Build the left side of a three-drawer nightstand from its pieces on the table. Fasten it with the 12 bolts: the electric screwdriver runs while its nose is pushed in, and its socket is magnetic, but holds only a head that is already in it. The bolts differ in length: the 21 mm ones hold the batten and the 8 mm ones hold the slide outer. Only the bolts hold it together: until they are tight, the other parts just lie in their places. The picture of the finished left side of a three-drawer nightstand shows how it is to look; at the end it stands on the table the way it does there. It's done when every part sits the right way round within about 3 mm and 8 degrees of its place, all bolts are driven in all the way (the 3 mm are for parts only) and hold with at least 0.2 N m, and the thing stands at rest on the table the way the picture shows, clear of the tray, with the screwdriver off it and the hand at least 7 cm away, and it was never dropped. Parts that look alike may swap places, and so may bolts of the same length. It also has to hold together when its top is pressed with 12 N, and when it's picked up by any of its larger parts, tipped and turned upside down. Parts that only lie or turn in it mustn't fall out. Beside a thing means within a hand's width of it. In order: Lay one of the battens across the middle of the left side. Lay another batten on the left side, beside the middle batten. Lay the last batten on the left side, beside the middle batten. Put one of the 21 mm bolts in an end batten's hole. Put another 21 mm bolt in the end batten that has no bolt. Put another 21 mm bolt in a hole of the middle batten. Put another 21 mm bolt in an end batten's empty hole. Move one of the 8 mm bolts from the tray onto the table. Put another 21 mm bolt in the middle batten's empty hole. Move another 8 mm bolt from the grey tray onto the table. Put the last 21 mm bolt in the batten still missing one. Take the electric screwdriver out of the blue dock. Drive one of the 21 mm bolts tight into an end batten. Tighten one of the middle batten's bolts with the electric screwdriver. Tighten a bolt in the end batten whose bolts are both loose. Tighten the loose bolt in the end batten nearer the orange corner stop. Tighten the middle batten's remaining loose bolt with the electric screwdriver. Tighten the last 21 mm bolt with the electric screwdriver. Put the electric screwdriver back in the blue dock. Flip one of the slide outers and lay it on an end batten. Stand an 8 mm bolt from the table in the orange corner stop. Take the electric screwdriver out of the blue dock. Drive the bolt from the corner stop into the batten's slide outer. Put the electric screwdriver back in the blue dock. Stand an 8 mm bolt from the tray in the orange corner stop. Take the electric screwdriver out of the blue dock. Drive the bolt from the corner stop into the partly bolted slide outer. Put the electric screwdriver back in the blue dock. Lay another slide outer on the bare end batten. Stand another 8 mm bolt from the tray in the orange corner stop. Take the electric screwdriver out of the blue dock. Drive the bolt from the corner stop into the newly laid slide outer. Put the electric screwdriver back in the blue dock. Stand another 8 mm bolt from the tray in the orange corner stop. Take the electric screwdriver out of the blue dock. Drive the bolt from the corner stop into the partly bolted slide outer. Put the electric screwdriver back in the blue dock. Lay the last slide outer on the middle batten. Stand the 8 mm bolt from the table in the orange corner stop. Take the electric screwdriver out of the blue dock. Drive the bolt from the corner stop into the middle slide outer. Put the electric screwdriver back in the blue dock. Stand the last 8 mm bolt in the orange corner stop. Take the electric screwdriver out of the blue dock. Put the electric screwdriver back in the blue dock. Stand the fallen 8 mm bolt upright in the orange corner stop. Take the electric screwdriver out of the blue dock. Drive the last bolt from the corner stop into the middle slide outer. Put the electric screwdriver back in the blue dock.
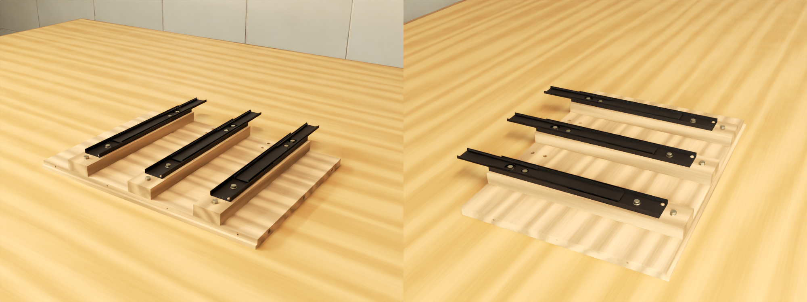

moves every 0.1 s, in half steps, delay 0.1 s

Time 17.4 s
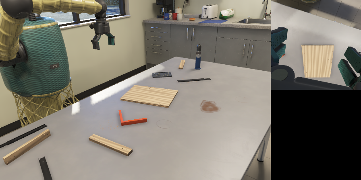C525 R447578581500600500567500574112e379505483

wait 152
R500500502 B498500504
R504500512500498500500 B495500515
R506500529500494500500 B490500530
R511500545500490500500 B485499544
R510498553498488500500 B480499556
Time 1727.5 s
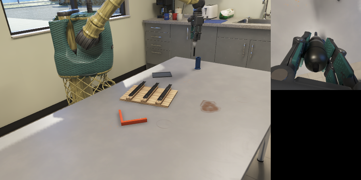C525 R609586649496600497463501593033e501488632

R541510561502450500500
R535510545502460500500
R527510534500468498500
R516508526500474498500
R507504517500482500500
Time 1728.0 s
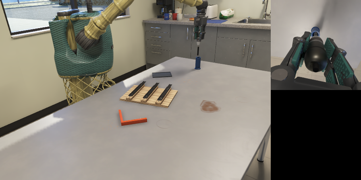C525 R619589663497600496430501571033e509497636

R503500508
hold
hold
hold
R500498500
hold
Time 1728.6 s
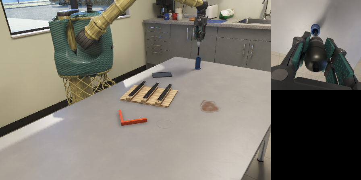C525 R620590665497600496426501567033e510498636

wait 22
R498500500
R500506498
R500520498502498498500e504508487
R500534500
R498548498
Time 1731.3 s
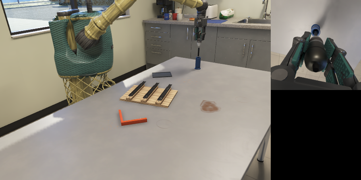C525 R620594665498600496426501567033e511500635

R498556500
R498560500
R500556498
R498542500
R498526502
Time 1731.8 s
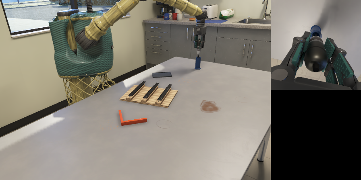C525 R620610664498600496426501567033e515505635

R498510502
hold
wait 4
R500498500
R500500500
R498504502
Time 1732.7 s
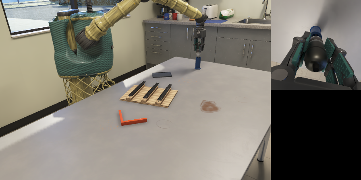C525 R620612664498600496426501567033e515506635

R498506502
R500508500
R500508500
R500508500
R500508502
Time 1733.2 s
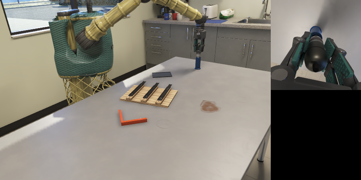C525 R620615664498600496426501567033e516507635

R500508502
R500498500
R500494502
hold
hold
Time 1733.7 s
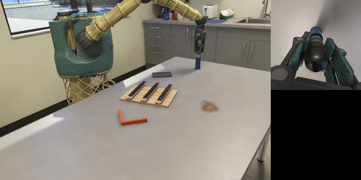C525 R620616664498600496426501567033e516507635

hold
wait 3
R501498504500500500517
hold
R498500502
hold
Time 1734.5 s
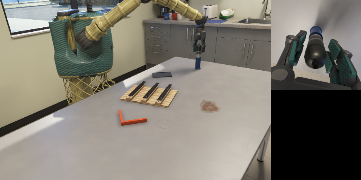C525 R620615665498600496426502567050e516507636

hold
R500494500
R500486500
R500472498
R500458500500500500506
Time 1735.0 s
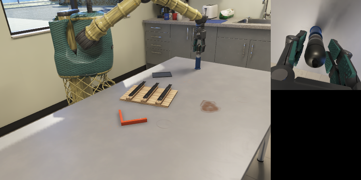C525 R620613665498600496426501567050e515506636

R498440502
R497430505500500500512
R496430503
R498440500
R500456498
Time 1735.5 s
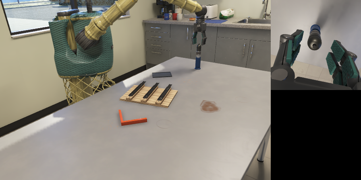C525 R619597665499600496426502567063e510499636

R500474498
hold
R500496500
hold
hold
hold
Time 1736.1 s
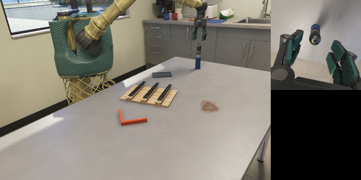C525 R619592665498600496426501567063e510498636

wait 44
R498498498500502500500
R495496493500508500500
R492492485500516500500
R484490476500524500500
R477488465500532500488
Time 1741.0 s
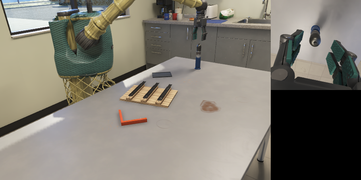C525 R618591662498600496432501573063e507495635

R469486450500540500500
R459486439502546500489
R449488427500552500500e457458468
R444490419500556502497
R441494416500556502500
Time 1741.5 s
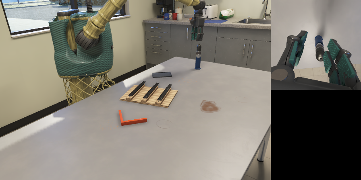C525 R607587646497600498469501595044e497485628

R439498414500554500500
R437500414500552500497
R437500414500550502494
R441502414498550502500
R443502413498550502500
